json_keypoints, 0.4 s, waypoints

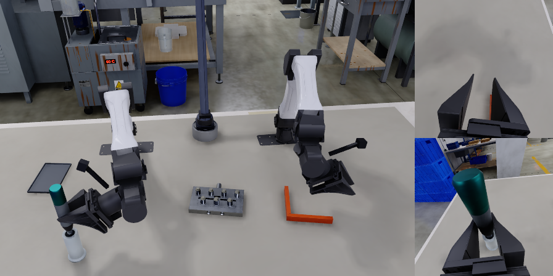R 539 -392 164, 21 -90 -37, -97 -23 1, 30. L 456 384 107, 19 58 -79, 95 -31 0, 40. Camera 1211 -80 847, -81 6 -58, 8 100 -1
{"right": {"points": [513.0, -283.6, 208.4, 563.2, -386.2, 163.7, 514.3, -398.0, 164.2]}, "left": {"points": [434.1, 314.7, 202.5, 485.1, 375.1, 107.3, 427.7, 393.5, 107.3]}}

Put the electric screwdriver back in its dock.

{"right": {"points": [514.0, -283.5, 206.9, 559.7, -387.2, 162.5, 519.7, -396.7, 162.5]}, "left": {"points": [433.6, 315.0, 201.7, 485.1, 374.9, 106.4, 428.1, 393.9, 106.5]}}
